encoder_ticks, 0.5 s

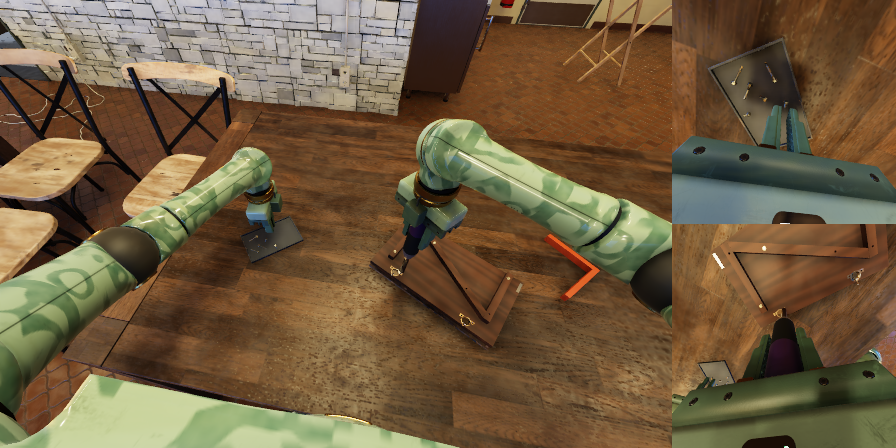R joints 69 24 -71 96 108 -123 -26, 465 -92 945, 0 0 -100, -71 -71 0, 33. L joints 50 23 -46 58 76 -101 -32, 550 263 791, 0 0 -100, 99 11 0, 9. Torso joints 366. Base. Camera 130 12 1395, 60 10 -79, 16 -99 0
2829,2318,1240,3139,3281,649,1749,33,2620,2314,1521,2708,2916,900,1688,9,366,0,0,2048

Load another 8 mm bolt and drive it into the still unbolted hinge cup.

2824,2313,1239,3134,3274,652,1747,22,2620,2314,1521,2708,2916,900,1688,10,366,0,0,2048
